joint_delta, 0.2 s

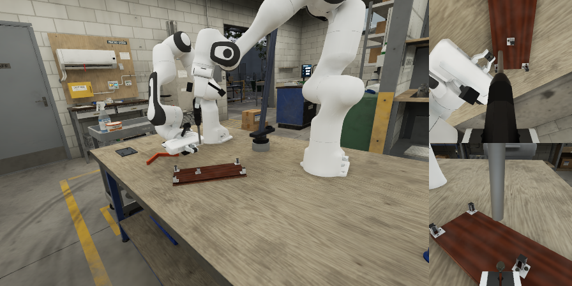R joints -21 28 39 144 93 54 13, 418 -68 861, -6 95 -30, 100 7 0, 2. L joints 32 -10 16 137 0 38 11, 410 -23 1071, 21 -15 -97, 60 80 0, 28. Camera 923 667 1168, -62 -72 -30, -74 67 -7

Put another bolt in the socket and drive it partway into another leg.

R520522511482520496490498 L501503500502499498499472
